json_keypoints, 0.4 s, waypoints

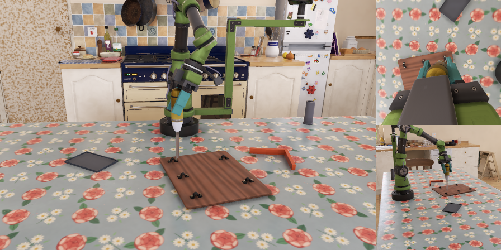R 353 -37 193, 13 -42 -90, -97 -22 -4, 41. Camera 1259 -83 433, -95 9 -31, 9 100 1
{"arm": {"points": [337.3, 13.7, 300.2, 382.7, -30.5, 193.9, 323.3, -43.9, 191.6]}}

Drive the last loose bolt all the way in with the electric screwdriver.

{"arm": {"points": [356.8, 23.4, 295.2, 373.0, -30.0, 188.4, 352.2, -34.7, 189.8]}}
